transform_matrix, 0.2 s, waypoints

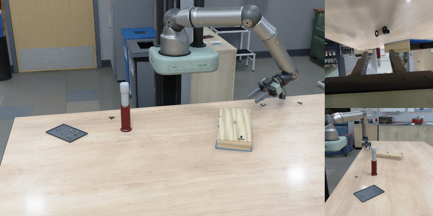R 334 314 42, 23 -88 -42, 97 25 0, 44. Base. Camera 2038 -454 771, -90 18 -39, 19 98 0
matrix: -0.107 0.968 0.228 0.334 0.410 0.251 -0.877 0.314 -0.906 0.000 -0.424 0.042; gripper: 0.044
base: 0.000 0.000 0.000

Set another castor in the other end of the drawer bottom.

matrix: -0.107 0.968 0.228 0.334 0.410 0.252 -0.877 0.314 -0.906 0.000 -0.424 0.042
base: 0.000 0.010 0.000
